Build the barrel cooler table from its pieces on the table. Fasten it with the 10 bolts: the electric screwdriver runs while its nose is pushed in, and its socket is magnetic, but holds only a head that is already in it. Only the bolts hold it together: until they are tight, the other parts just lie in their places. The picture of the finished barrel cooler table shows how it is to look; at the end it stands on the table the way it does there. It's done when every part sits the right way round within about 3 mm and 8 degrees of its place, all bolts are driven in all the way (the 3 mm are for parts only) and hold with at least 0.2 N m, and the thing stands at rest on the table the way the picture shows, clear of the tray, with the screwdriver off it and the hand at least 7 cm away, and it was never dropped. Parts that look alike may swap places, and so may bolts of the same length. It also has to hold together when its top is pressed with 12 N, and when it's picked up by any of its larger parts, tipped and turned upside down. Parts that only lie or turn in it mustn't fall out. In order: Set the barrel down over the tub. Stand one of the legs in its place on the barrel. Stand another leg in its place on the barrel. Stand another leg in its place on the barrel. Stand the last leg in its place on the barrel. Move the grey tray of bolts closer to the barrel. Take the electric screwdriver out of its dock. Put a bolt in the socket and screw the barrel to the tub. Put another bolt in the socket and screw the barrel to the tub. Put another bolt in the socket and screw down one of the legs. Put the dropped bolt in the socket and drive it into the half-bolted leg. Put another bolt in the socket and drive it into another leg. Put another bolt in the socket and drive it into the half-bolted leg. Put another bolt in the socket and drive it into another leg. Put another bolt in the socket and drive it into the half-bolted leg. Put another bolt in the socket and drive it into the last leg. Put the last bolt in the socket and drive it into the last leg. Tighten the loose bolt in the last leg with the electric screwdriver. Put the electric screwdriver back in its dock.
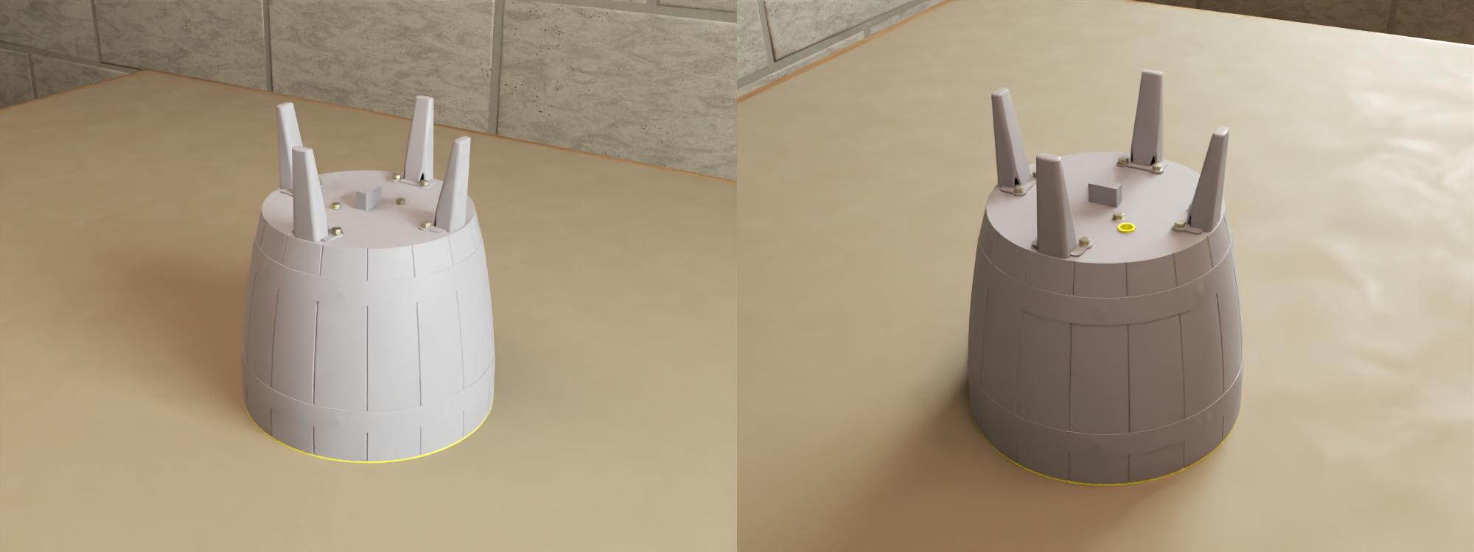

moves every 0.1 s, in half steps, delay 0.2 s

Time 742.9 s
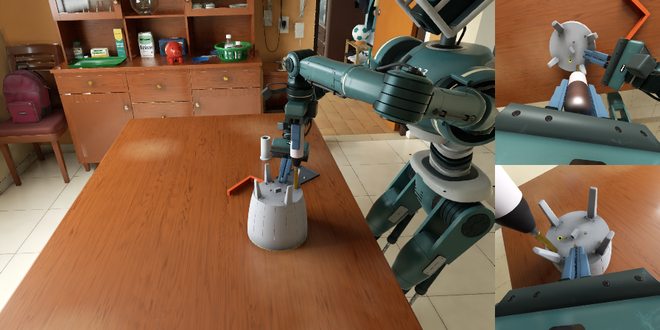C528 R519638478472563428407500536002e557601590 L528604471500600500535500594036e564550405

L498456498
L491448504
L470458511
L454474516
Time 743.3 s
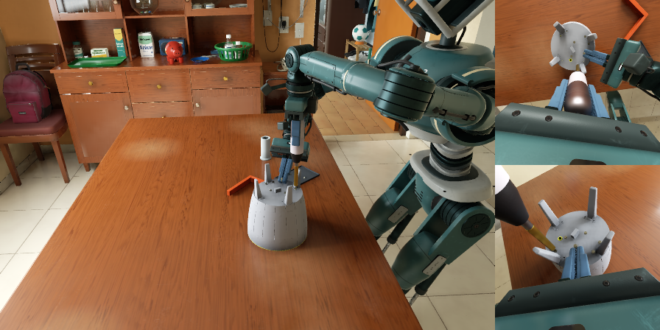C528 R519638478472563428407500536002e557601590 L528600471501600500535499594036e565548406

L450486517
L456492514
L467494509
L478496505
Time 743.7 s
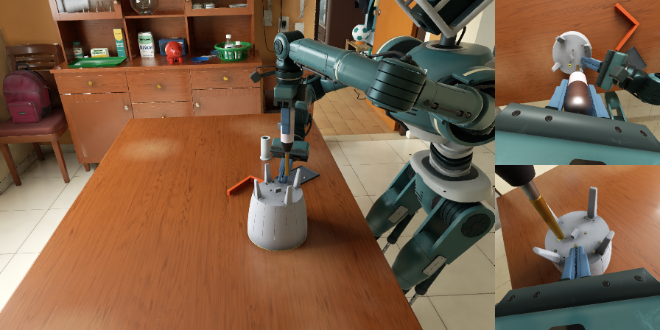C528 R519638478472563428407500536002e557601590 L519593474501600500535499594036e561546413

L490498502
hold
hold
hold
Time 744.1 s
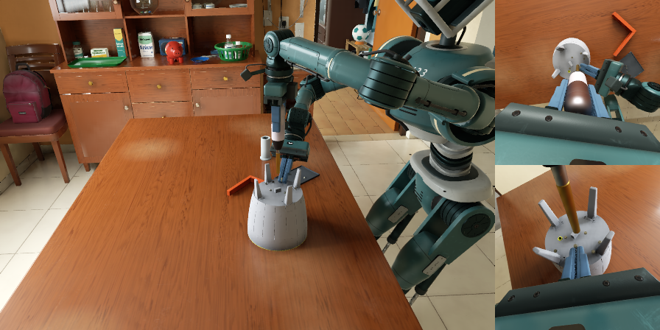C528 R519638478472563428407500536002e557601590 L515593475501600500535500594036e560546415

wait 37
L507504505
L512510510
L515518511
L510522510
